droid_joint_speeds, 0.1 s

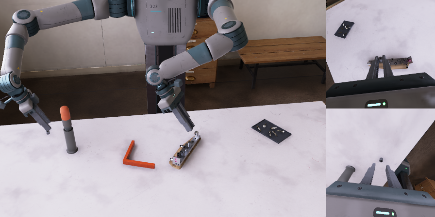R joints 85 71 -107 77 -62 74 71, 527 -537 50, -12 39 -91, -96 -29 0, 40. L joints 94 6 -113 90 -104 99 150, 637 85 112, 24 54 -81, 91 -42 -1, 15. Torso joints 682. Base. Camera 1829 -33 1032, -82 1 -57, 1 100 -1

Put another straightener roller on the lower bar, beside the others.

[0.00, 0.00, 0.00, 0.01, -0.01, 0.00, 0.01, 0.69, -0.33, -0.69, -0.52, -0.98, -0.38, 0.18, -0.25, 0.90, 0.000, 0.000, 0.000, 0.00]
